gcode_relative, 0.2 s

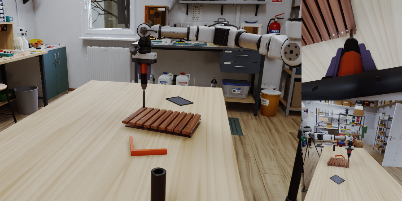R 840 -302 197, 0 0 -100, 97 -24 0, 31. Base. Camera 604 1042 494, 14 -95 -29, -99 -15 1

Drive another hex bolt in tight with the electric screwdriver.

G91 G1 X0.0 Y0.0 Z0.0 A0.0 B0.0 C0.0 S0.0
